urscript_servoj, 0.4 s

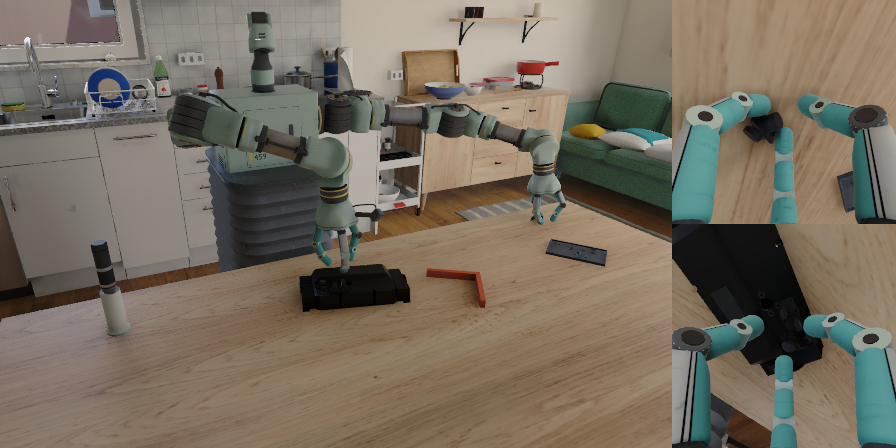R joints 106 9 -113 87 -95 79 -59, 517 17 109, 4 7 -100, 33 -94 -6, 41, tips 0 -28 147, 25 14 146, -24 14 147. L joints 79 76 -97 37 -101 78 -15, 379 795 17, 13 13 -98, 66 72 18, 29, tips 0 23 147, 19 -11 146, -19 -11 146. Torso joints 271. Base. Camera 1381 -378 625, -83 37 -41, 41 91 -1
servoj([1.8558, 0.1568, -1.9717, 1.5183, -1.6606, 1.3706, -1.0356]) # right
rq_move(182) # right
set_thumb([0.000, -0.028, 0.147]) # right
set_index([0.025, 0.014, 0.146]) # right
set_middle([-0.024, 0.014, 0.147]) # right
servoj([1.3731, 1.3205, -1.6939, 0.6421, -1.7544, 1.3676, -0.2544]) # left
rq_move(203) # left
set_thumb([0.000, 0.023, 0.147]) # left
set_index([0.019, -0.011, 0.146]) # left
set_middle([-0.019, -0.011, 0.146]) # left
set_torso([0.271])
set_base([0.000, 0.000, 0.0000])

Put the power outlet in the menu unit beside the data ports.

set_index([0.025, 0.014, 0.147]) # right
servoj([1.3720, 1.3205, -1.6939, 0.6442, -1.7539, 1.3661, -0.2521]) # left
rq_move(237) # left
set_thumb([0.000, 0.013, 0.143]) # left
set_index([0.009, -0.005, 0.142]) # left
set_middle([-0.009, -0.005, 0.142]) # left
set_base([0.000, 0.000, -0.0001])
